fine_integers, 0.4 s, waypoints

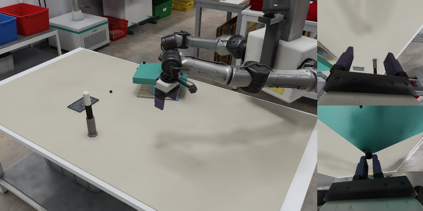R 356 -348 165, -11 32 -94, -95 -32 0, 15. L 672 -54 259, 3 -13 -99, 96 29 0, 80. Base. Camera 1321 771 899, -50 -68 -53, -80 60 -1
35558,-34832,16483,-23640,16933,4156,1515,67151,-5351,25888,18039,24394,-1261,7966,0,0,0

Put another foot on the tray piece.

35379,-34583,15353,-23644,16931,4165,1395,67138,-5346,25882,18044,24399,-1258,7966,3,1,0
